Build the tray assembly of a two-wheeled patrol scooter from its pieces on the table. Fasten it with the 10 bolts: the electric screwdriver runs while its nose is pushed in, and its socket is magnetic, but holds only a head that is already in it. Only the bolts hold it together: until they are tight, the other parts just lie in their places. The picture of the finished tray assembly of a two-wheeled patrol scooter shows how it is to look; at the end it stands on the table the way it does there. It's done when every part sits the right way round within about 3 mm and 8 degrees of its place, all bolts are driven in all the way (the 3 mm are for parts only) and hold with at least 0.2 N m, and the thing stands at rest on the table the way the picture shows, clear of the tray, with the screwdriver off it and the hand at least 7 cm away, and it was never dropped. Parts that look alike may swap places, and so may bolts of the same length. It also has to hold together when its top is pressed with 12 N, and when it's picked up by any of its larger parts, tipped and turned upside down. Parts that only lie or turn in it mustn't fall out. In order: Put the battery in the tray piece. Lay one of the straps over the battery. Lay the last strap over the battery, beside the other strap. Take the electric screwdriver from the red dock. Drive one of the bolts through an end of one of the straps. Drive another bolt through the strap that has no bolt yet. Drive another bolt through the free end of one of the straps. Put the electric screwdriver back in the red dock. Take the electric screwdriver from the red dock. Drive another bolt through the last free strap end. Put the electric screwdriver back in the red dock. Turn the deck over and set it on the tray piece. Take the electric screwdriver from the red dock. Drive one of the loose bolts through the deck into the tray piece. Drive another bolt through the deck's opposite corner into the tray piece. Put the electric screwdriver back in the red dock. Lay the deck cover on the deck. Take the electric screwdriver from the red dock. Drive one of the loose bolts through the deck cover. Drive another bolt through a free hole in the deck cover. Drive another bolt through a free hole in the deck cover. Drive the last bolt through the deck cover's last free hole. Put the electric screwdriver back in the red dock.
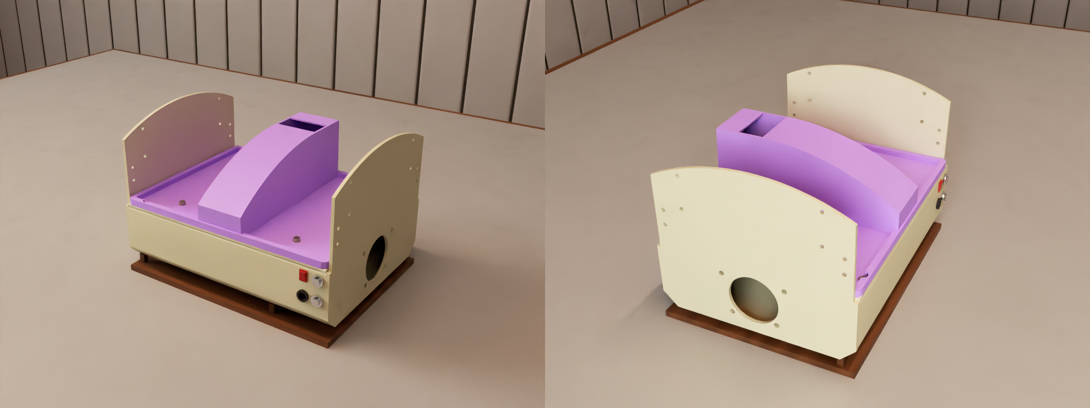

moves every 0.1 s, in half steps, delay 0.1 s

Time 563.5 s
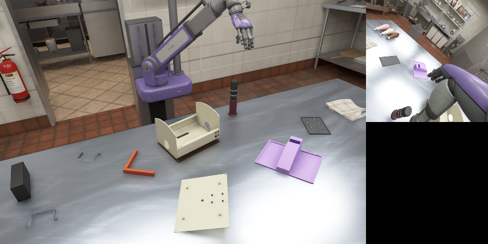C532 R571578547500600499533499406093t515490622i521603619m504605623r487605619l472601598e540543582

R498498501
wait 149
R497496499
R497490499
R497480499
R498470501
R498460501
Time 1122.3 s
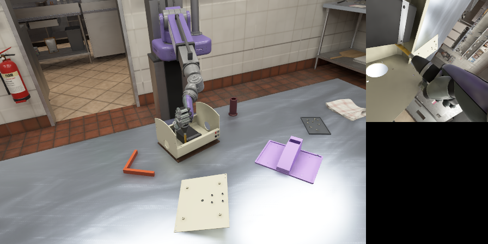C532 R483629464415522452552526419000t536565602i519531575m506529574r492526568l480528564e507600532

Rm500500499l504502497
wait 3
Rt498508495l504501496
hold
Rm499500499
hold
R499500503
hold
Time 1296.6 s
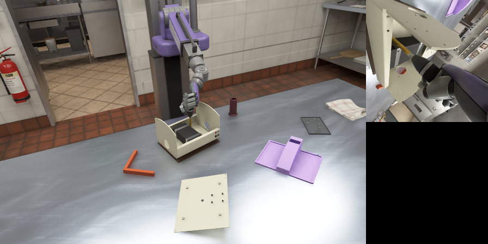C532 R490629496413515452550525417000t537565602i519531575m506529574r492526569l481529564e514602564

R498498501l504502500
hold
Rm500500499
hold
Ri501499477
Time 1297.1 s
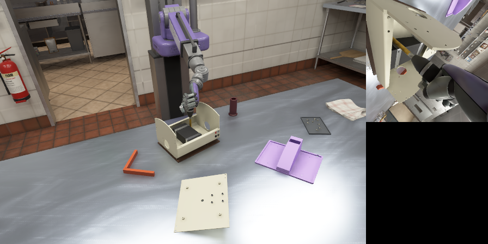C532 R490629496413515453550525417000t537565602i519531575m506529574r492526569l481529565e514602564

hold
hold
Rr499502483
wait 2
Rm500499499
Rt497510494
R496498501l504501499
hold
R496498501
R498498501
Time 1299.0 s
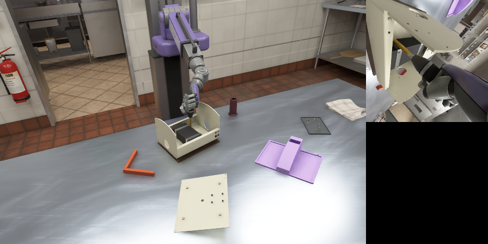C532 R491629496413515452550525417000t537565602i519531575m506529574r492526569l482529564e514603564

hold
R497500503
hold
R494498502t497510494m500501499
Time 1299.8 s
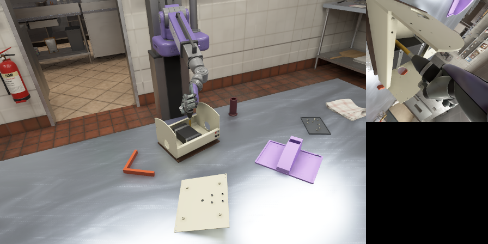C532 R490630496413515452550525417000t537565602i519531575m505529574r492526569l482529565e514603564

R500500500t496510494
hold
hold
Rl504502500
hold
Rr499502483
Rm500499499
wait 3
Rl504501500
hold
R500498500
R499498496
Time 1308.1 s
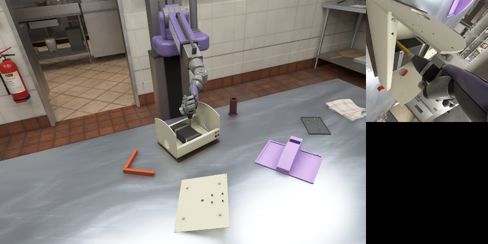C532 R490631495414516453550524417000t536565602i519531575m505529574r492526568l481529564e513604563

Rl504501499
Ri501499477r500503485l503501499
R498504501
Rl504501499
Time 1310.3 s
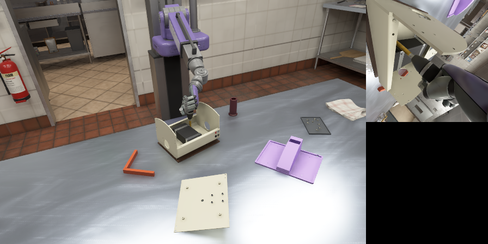C532 R490632495414516453550524417000t537565602i519531575m506529574r492526569l481529565e513604563

Rt497510494
Rl503501499
Rl504501499
hold
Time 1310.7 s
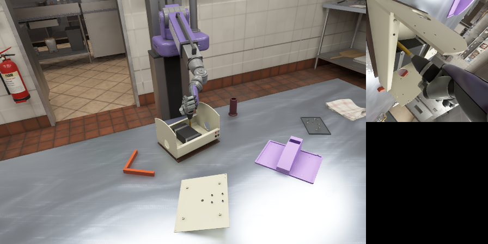C532 R490632495414516452551524417000t537565602i519531575m505529574r492526569l481529565e513604564

Rl503501499
R498504501l504501499
Rl503501499
hold
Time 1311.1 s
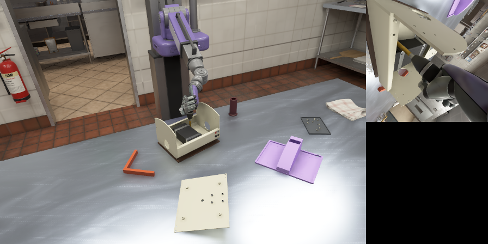C532 R490632495414516452550524417000t537565602i519531575m505529574r492526569l481529565e513604563

R500504500m501500498l504501498
Rl503501498
hold
Rl504501498
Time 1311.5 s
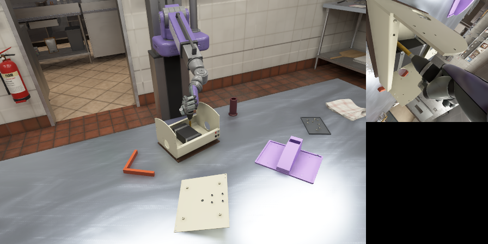C532 R490632495414516452550524417000t537565602i519531575m506529574r491526568l481529564e513604563

Rt496510494m500499499
hold
hold
hold
hold
Ri500499477
Rm500500499
hold
hold
hold
hold
Rt497510494
hold
hold
Rt498510493m499501499
hold
hold
Rr500503484
Ri501499477
Rm501500498
hold
Rl505501499
Rl504501499
hold
Rm500499499
hold
hold
Rl504502498
hold
hold
hold
Rr499502484
Rm500500499
Rt497510494l504501498
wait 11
Rm500501499
hold
R498500501
R498498501
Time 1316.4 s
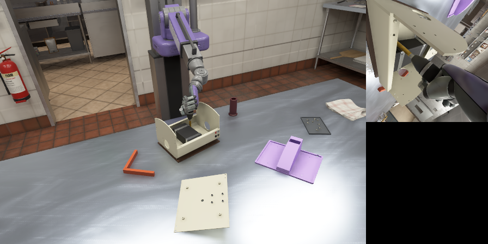C532 R490632495414516453550524417000t537565602i519531575m506529574r492526568l481529565e513604563

R498492501
R501486502
R503478503m500500498
R506466506
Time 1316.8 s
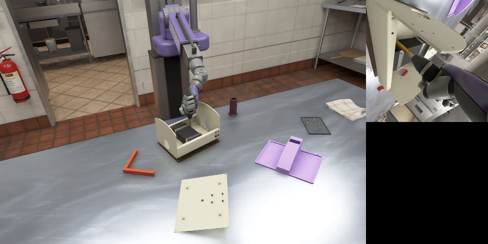C532 R490630495413516453550525417000t537565602i519531575m506529574r492526569l481529565e514602564

R510456509m500499498l504500498
R510448509l504501498
R505436509m500499499
R502426506t496510494
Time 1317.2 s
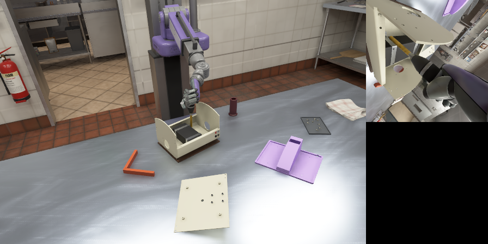C532 R492621497413515452550525417000t537565602i519531575m506529574r492526569l481529565e515594566

R502416506499504498500
R504416505501506496500
R506420506504510492500
R510424509505514490500
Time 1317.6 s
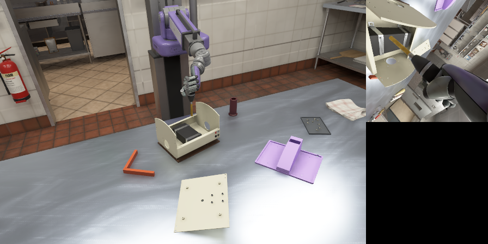C532 R493606498412517455548524416000t536565602i519531575m506529574r492526569l481529565e517580566

R513430513504518488500
R515436514504522488500m500500499
R516446516506524485500t497510494i500499477
R519460519507526483500
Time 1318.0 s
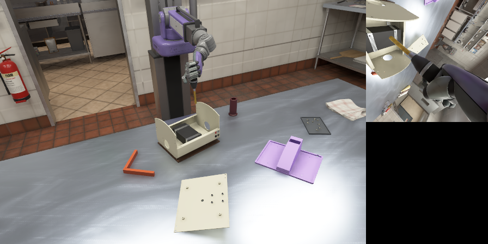C532 R495593500409525467539524411000t536565602i519531575m506529574r492526569l481529565e522567563

R522480522509528482500
R525498523508530480500
R525512525508530480500
R526522527508532480500
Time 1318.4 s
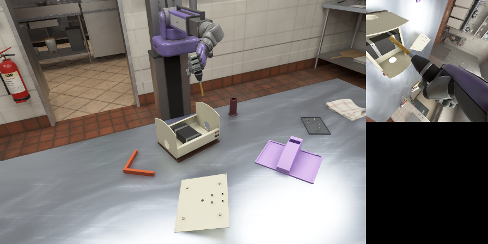C532 R500590505408538486525524406000t537565603i519531575m505529574r492526569l481529565e529561560

R529528530508532480500
R532532533509532478500
R534536537509536478500
R540542543511540475500
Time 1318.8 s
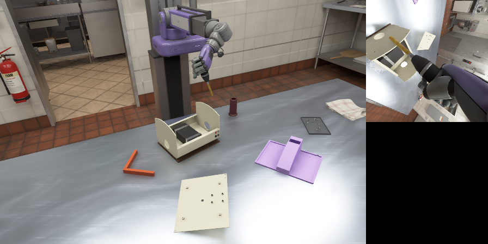C532 R507597512414550507508528404000t537565603i519531575m505529574r492526568l481529565e536561556

R551548550511544471500t498510493
R557552557512546468500
R560552560514548468500
R566552562514550468500m500501499
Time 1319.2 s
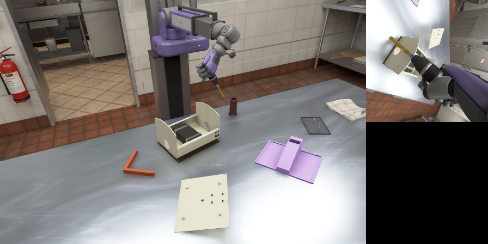C532 R518608523431563535485536408000t537565602i519531575m505529574r492526568l481529565e543564552

R567552562512548468500l503501498
R570552563512548468500l504501498
R572548562513546470500
R574544562511544471500l504501498
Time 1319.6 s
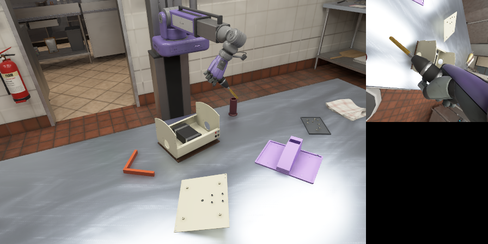C532 R533619536460570559466548419000t537565602i519531575m505529574r492526568l481529564e548568551

R578542560511544471500t497510494m500500499
R579542560511544471500
R581542559511542471500
R583540558509542471500m500499499
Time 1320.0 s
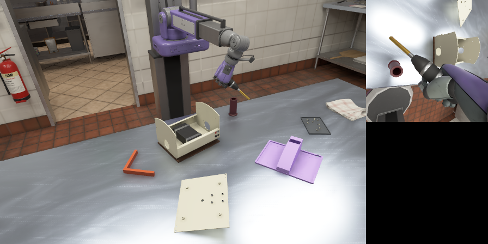C532 R550628548492569572455562436000t537565602i519531575m505529574r492526568l481529564e551574554

R584538556510542473500
R588534553510542473500
R589534552510540473500
R591534551510540473500
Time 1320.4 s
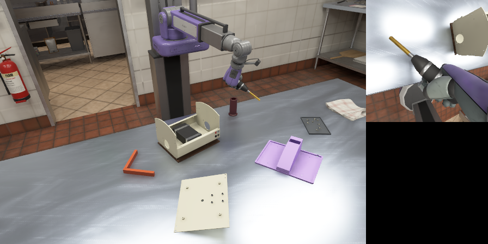C532 R569635559524562575451574454000t537565602i519531575m505529574r492526568l481529564e555580559

R593534549510540473500
R594532546508540474500i501499477l503500499
R594528546508540474500l501500500
R595526544508540474500
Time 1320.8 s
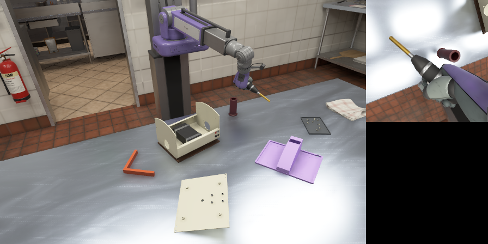C532 R590642569552550569455585472000t537565602i519531575m505529574r492526568l481529565e559589566

R596526541508540474500t496510494l501500500
R597524537509540476500
R592522534509538478500l502500499
R581516527506534479500
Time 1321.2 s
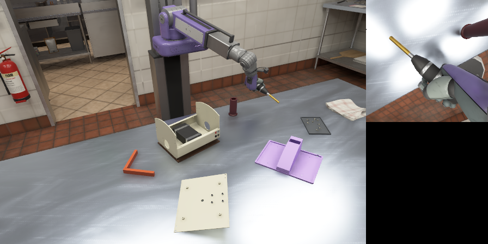C532 R611647576576535555465593489000t537565602i519531575m505529574r491526568l480528565e566598575

R560512520503526484500l503501499
R538506512502518489500
R519504506m501500499
Rl501500500
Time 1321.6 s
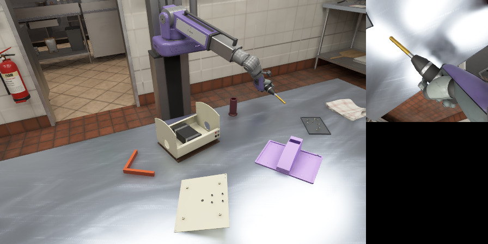C532 R623649579586525544473596498000t536565602i519531575m505529574r491526568l481529564e569602580

R498498501498502501500
hold
Rt497510494r500503485
Rm500501499
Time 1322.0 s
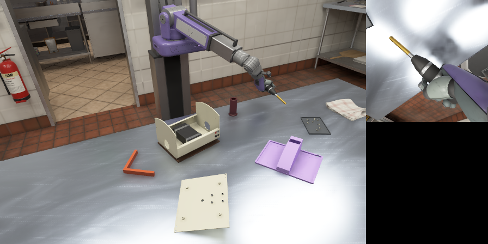C532 R623649580587525543473596498000t536565602i519531575m506529574r491526568l480528565e569602580

Rl502501500
Rm499501499
Rl503501499
R497496499496500501500m499500499l502500499 B502500500
Ri500499477l501500500 B512502500
B525504500
R501502496501500502500t498510493 B538506500
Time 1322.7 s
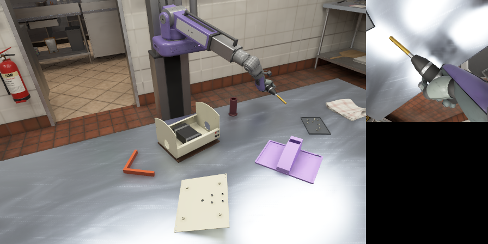C532 R624649577587526542473596496000t537565603i519531575m505529574r492526568l481528565e572602576

B545507500
Rm501499499 B547508500
R496496501r500503485l502500499 B543507500
B535505500
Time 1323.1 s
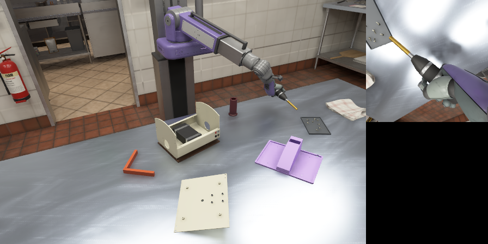C532 R633649561587526543473596497000t537565602i519531575m505529574r492526568l480528565e579602562

B521503500
hold
Rt497510494
hold
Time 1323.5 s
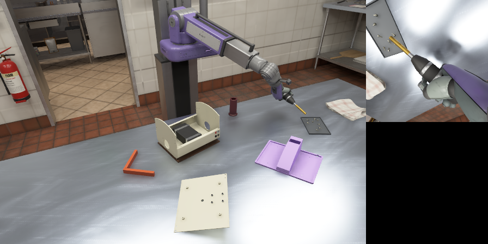C532 R638649552587526543473596497000t537565602i519531575m506529574r492526568l481528564e583601554

Rl501500500
hold
hold
hold
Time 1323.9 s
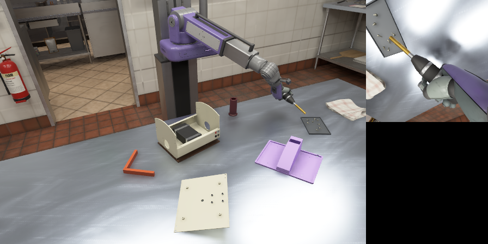C532 R638649552587526543473596497000t537565602i519531575m506529574r492526568l481529565e584602553

Rl502501500
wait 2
Ri501499477m499500498
Rl501500500
hold
Rm500500499
Rt496510494
R498504501
R501518502500500500500
R503528501
R501526502m501500499
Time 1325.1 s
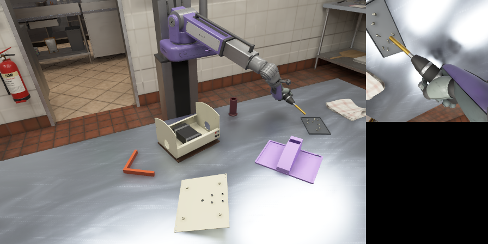C532 R638652553587525543473596498000t537565602i519531575m505529574r492526568l481528565e584605553

R498516501l502501500
hold
hold
hold
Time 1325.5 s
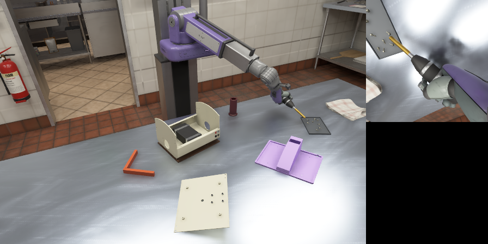C532 R638655553587525543473596498000t537565602i519531575m506529574r492526568l481528565e584607553

Rt497510493l501500500
hold
hold
hold
Rm499500499
hold
hold
Ri500499477
hold
hold
Rm501500499
Rt498509494
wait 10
Rt497509495m499500499
hold
hold
Ri501499477
hold
hold
Rm501500499
hold
hold
hold
hold
hold
Rr500503486
hold
Rt496510494
hold
hold
hold
hold
Rl502500499
hold
Rt497510494m499500500
Ri500499477l501500500
Rr499503485
Rm500500499
hold
hold
hold
Rm501500499
Rr500503485
Rt498510493
hold
hold
hold
hold
Rm500500498
R496496499498496501500
R490498497494492502500
R484500491488484508500i501499477
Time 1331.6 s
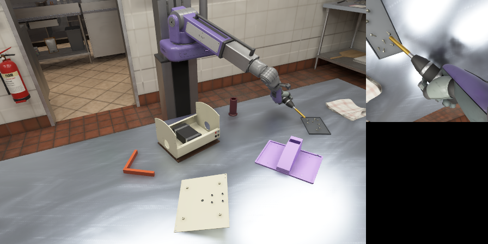C532 R638655552586526544473596497000t537565602i519531575m506529574r492526568l481528564e584607552

R475504483481474513500
R468508475476466517500
R461512467471460520500
R459512461468456524500
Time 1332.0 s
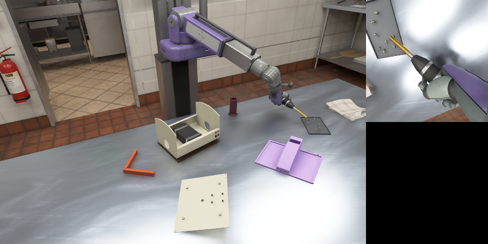C532 R632657549574539555467592479000t537565602i519531575m506529574r492526569l481528564e586604548

R460512457468454524500t497510494
R463510453468454524500m499499499
R466508450468452524500
R469504445465452522500
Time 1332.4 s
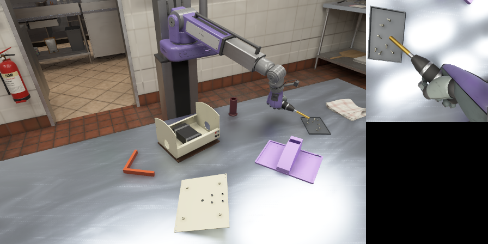C532 R624661540547561564465579450000t537565602i519531575m505529574r492526568l481528564e591601542

R472502442465454522500
R473498439465454522500
R476496436466454524500r500503485
R481494432466454524500m501500499
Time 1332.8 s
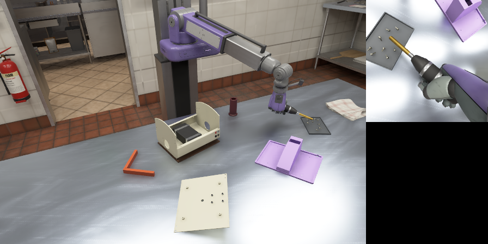C532 R617662528516579559474561425000t537565602i519531575m505528574r492526568l481528564e597599539

R487496431467456522500t496510494
R491498436470458519500
R493502448474464515500
R496504463480474511500
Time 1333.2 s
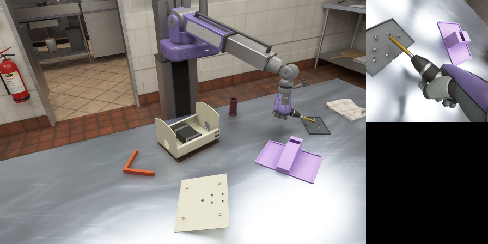C532 R614663515488590543491542410000t537565602i519531575m506528574r492526568l481528564e601600536

R497506478487484506500m500501498
R499504490492492503500
hold
R498496501497500499500i500499477m500500499
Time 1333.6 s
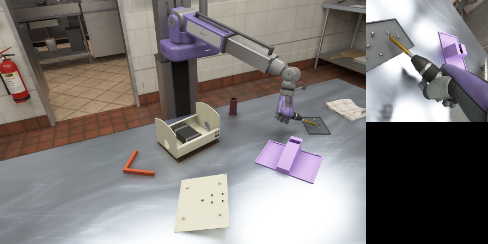C532 R613665510479592534499535406000t536565602i519531575m506529574r492526568l481528564e603602536

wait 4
R498496501499500498500t497510493
hold
hold
Rt498510494
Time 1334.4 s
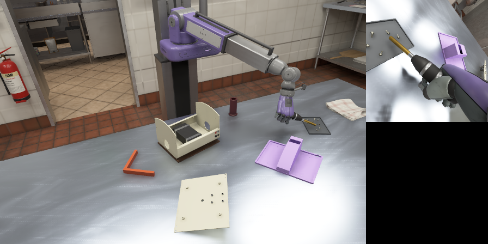C532 R613665510480592534499534406000t537565602i519531575m506528574r492526568l481528564e602602537

hold
hold
hold
hold
hold
hold
Ri501499477
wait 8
Rm500499499
hold
hold
hold
Rt497510493m500500499
hold
hold
hold
hold
hold
Rm500501499
hold
Rt497509494
hold
hold
hold
hold
Ri500499477
hold
hold
hold
Rm500500498
Rt496509495
hold
hold
hold
Rm500499499
hold
hold
Rt497510494
hold
Ri501499477
hold
Rt498510494
Rm501500498
hold
R504500499499502498500
R509504495499502496500r500503484
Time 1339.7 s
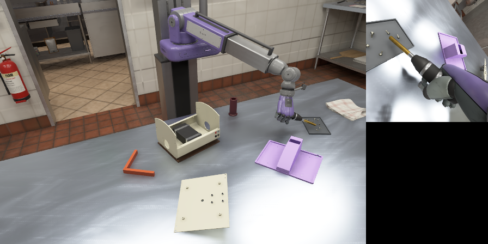C532 R614665510480592534498534406000t537565603i519531575m506529574r492526568l481528564e603602536

R510508492499502496500m500501499
R508510493t497510493
R505508496
R506504500m499500499
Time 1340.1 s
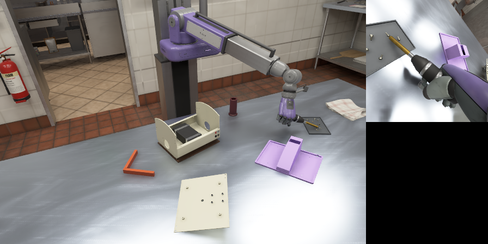C532 R616668509481592534498534406000t537565602i519531575m506529574r492526568l481528564e604604535

R506498500
R508496499
R515496499
R521496499
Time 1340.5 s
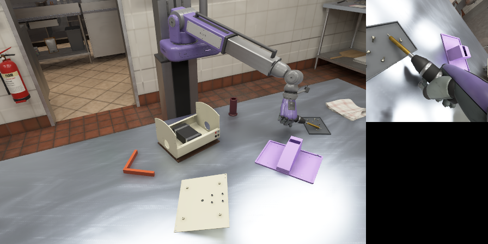C532 R618668509482592534498534406000t537565602i519531575m505529574r492526568l481528564e606605535

R520496497
R518494496
R510494499m501500498
R504496501
